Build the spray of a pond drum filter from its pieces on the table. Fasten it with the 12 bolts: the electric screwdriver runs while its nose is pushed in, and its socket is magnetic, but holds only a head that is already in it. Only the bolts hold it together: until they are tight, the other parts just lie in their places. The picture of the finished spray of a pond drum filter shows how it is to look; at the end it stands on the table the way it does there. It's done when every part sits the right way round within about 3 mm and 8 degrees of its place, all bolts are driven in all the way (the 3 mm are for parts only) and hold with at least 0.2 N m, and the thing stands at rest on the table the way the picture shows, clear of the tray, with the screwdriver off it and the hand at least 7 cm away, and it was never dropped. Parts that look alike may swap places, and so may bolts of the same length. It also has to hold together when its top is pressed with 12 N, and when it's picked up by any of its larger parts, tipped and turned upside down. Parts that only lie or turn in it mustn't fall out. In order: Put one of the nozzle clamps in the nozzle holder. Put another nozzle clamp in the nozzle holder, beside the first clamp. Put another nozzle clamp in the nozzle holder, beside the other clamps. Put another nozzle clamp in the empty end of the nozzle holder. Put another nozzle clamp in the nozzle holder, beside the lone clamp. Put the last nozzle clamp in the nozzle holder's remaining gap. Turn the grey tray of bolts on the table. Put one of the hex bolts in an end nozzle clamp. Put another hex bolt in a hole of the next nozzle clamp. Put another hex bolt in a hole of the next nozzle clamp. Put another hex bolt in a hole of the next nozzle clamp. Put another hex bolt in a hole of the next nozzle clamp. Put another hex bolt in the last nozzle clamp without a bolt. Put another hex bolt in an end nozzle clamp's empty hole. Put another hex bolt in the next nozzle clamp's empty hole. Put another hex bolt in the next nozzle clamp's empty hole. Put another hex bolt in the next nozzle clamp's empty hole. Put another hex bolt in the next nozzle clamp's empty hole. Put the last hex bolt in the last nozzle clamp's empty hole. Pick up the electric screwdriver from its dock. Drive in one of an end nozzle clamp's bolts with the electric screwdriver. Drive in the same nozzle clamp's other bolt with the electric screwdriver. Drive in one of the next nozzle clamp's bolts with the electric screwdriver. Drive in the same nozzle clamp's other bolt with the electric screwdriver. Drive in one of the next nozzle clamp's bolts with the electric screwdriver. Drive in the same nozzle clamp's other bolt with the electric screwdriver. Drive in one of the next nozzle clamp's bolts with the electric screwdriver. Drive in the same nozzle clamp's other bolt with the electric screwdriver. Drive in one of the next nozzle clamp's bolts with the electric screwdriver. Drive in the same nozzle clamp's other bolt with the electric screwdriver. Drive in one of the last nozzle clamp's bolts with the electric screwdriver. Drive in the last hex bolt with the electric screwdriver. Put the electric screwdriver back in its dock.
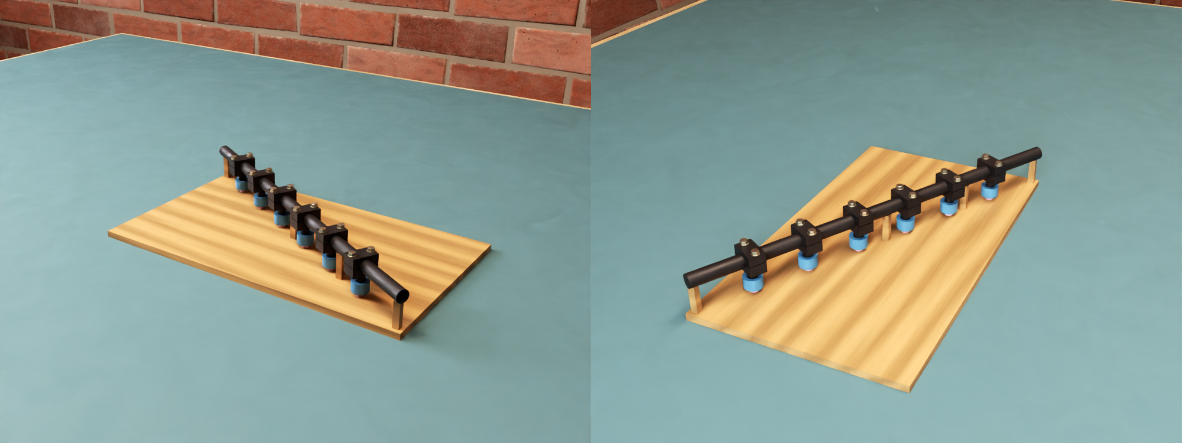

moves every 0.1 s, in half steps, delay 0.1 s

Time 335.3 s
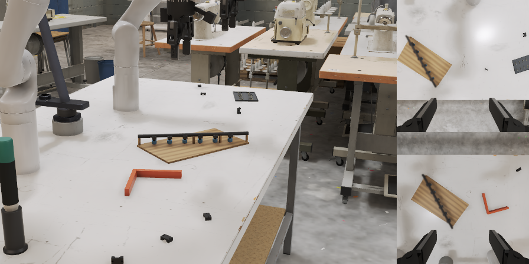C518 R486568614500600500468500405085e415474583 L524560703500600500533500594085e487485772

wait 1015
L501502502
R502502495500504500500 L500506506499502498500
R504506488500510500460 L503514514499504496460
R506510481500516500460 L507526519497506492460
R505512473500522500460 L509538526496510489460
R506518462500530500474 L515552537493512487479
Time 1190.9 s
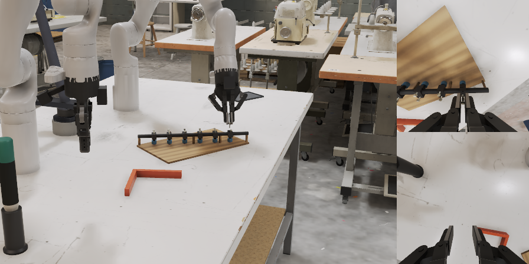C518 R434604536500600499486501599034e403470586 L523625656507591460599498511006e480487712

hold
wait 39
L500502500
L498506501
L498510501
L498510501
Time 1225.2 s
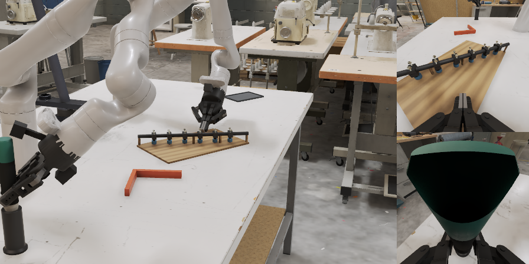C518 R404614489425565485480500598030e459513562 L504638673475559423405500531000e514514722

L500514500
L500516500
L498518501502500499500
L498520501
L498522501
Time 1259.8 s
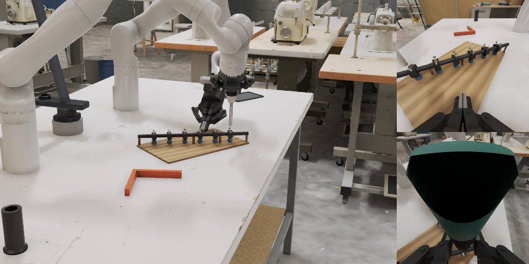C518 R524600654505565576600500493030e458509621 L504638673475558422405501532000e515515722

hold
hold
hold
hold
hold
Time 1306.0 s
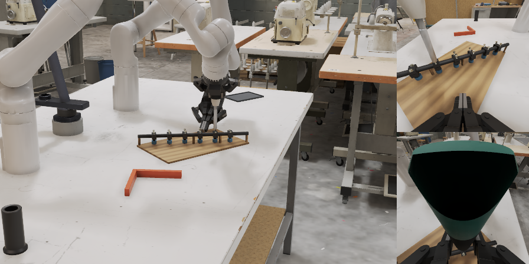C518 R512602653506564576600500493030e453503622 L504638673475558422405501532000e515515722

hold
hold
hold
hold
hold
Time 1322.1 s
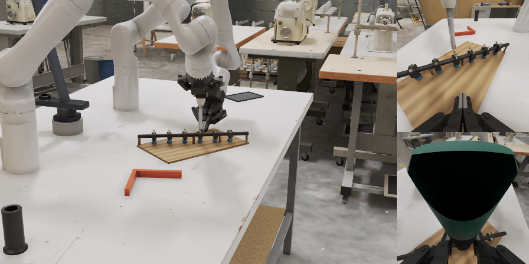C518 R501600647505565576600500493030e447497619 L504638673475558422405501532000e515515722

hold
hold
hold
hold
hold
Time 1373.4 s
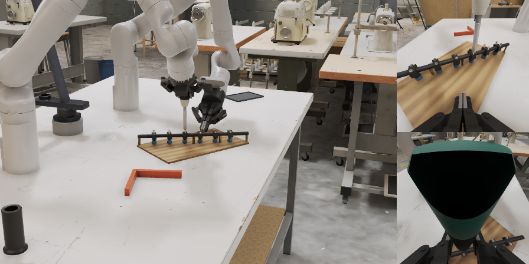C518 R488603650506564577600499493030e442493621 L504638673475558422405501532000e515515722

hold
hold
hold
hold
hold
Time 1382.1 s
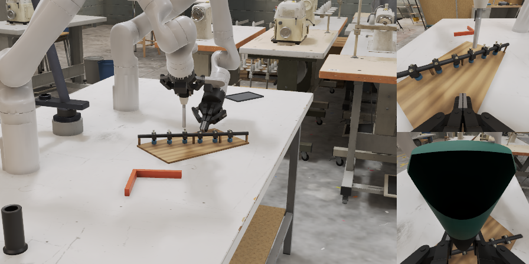C518 R488601650506565576600499493030e440491621 L504638673475558422405501532000e515515722

hold
hold
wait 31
R503502501
R503506503
R502508506
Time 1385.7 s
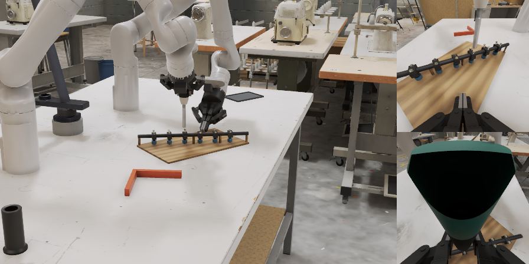C518 R488601650506565576600499493030e440491621 L504638673475558422405501532000e515515722

R502506506
R501504502
R500504500
R499502498
R499502498
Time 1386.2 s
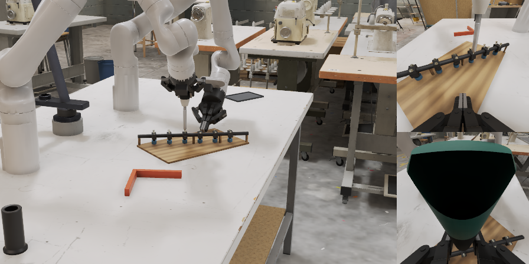C518 R488602651506565576600499493030e441492621 L504638673475558422405501532000e515515722

R499502496
R499504496
R499502496
hold
R501502497
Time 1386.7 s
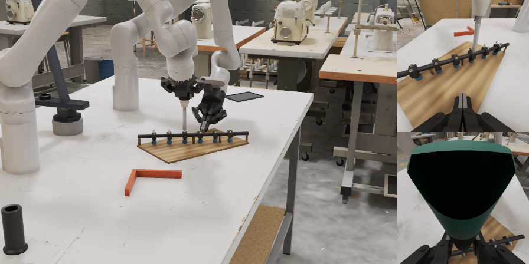C518 R488603650506565576600499493030e442493621 L504638673475558422405501532000e515515722

hold
hold
hold
hold
hold
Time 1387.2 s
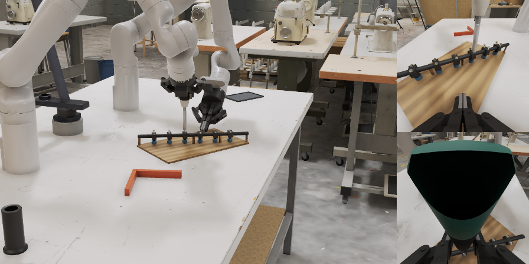C518 R488603650505564576600500493030e442493621 L504638673475558422405501532000e515515722

hold
hold
hold
R499502498498500501500
hold
hold
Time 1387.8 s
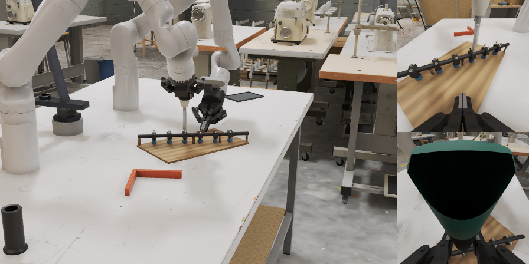C518 R488603650505564576600500493030e442493621 L504638673475558422405501532000e515515722

hold
R500502500
hold
hold
hold
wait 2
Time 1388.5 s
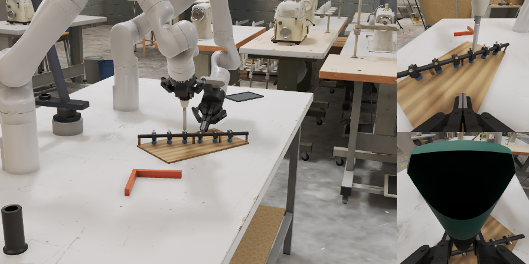C518 R488603650505564576600500493030e442493621 L504638673475558422405501532000e515515722

hold
hold
hold
hold
hold
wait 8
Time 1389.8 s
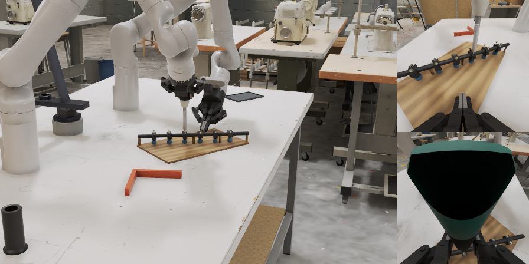C518 R488603650505564576600500493030e442493621 L504638673475558422405501532000e515515722

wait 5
R500504500
R500506500
R499508498
R499508498
hold
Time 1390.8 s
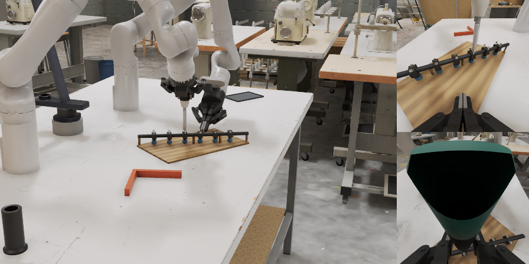C518 R488603650505564576600500493030e443493621 L504638673475558422405501532000e515515722

R500508500
hold
hold
hold
hold
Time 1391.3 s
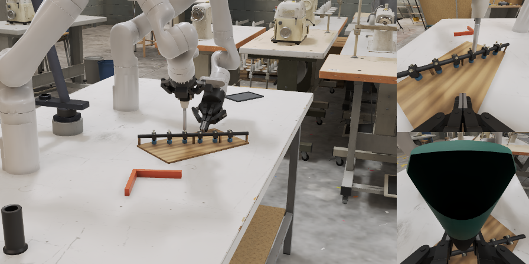C518 R488604650505564577600500493030e443493621 L504638673475558422405501532000e515515722

hold
R500508500
hold
R499510498
hold
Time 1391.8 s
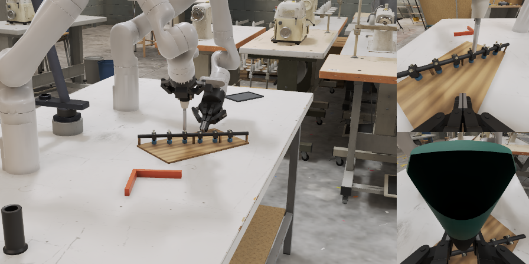C518 R488604650505564576600500493030e443494621 L504638673475558422405501532000e515515722

hold
R500508500
hold
hold
hold
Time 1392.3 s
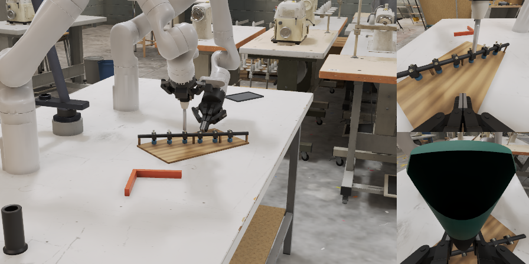C518 R488604650505564577600500493030e443494621 L504638673475558422405501532000e515515722

hold
hold
hold
hold
R500508500
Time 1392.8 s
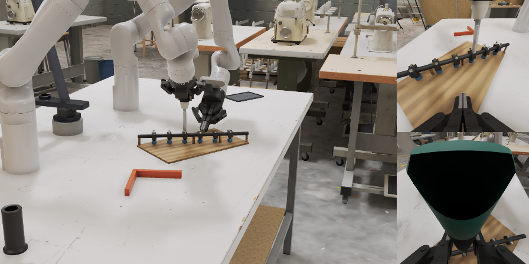C518 R488604650505564576600500493030e443494621 L504638673475558422405501532000e515515722

hold
hold
hold
hold
hold
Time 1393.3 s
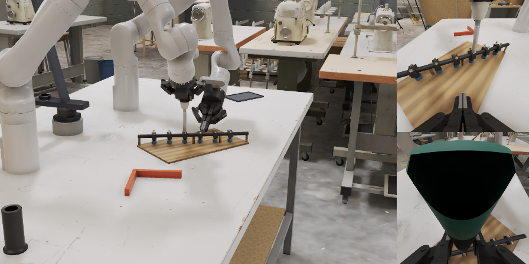C518 R488604650505564576600500493030e443494621 L504638673475558422405501532000e515515722

hold
hold
hold
hold
hold
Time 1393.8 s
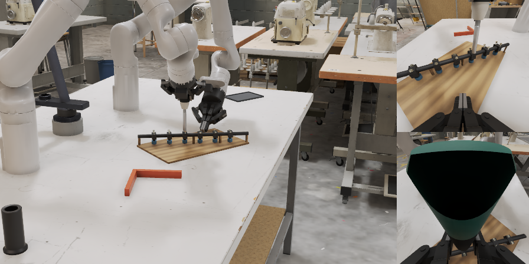C518 R488604650505564576600500493030e443494621 L504638673475558422405501532000e515515722

hold
hold
hold
R502508499
hold
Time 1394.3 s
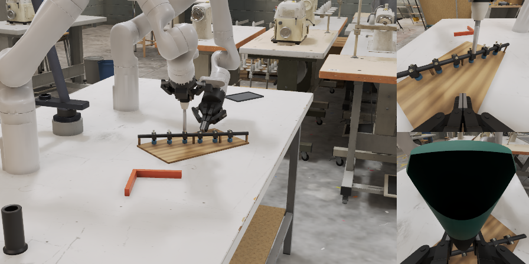C518 R488605650505564576600500493030e443494621 L504638673475558422405501532000e515515722

hold
R499508498
hold
Re503506509
hold
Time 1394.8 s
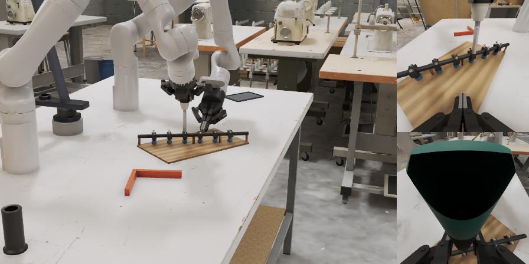C518 R488605650505564577600500493030e444494621 L504638673475558422405501532000e515515722

hold
hold
hold
hold
R500508500
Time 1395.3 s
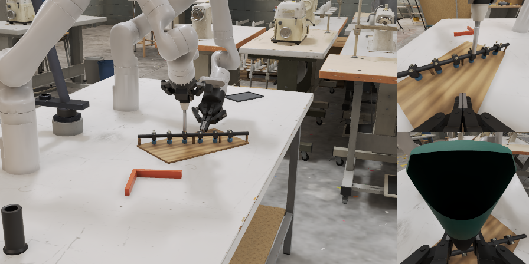C518 R488605650505564577600500493030e444495622 L504638673475558422405501532000e515515722

hold
hold
hold
hold
hold
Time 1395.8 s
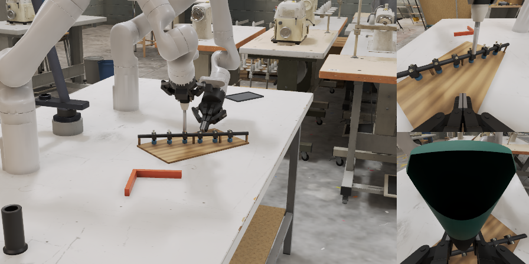C518 R488605650505564576600500493030e444495622 L504638673475558422405501532000e515515722

hold
hold
hold
hold
hold
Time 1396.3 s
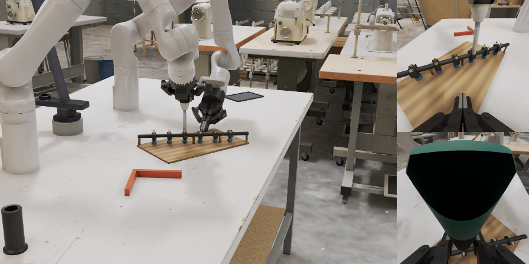C518 R488605650504565576600500494030e444495622 L504638673475558422405501532000e515515722

hold
hold
hold
hold
hold
